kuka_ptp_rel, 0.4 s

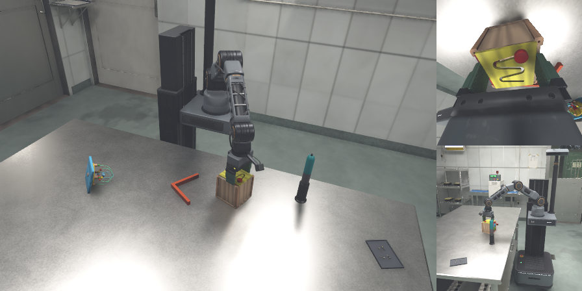R joints 60 50 73 0 57 139, 338 -494 118, 0 -1 -100, -34 -94 1, 87. Torso joints 480. Base. Camera 568 -1441 872, -27 80 -54, 94 35 5

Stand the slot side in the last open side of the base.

GRIP(94.0)
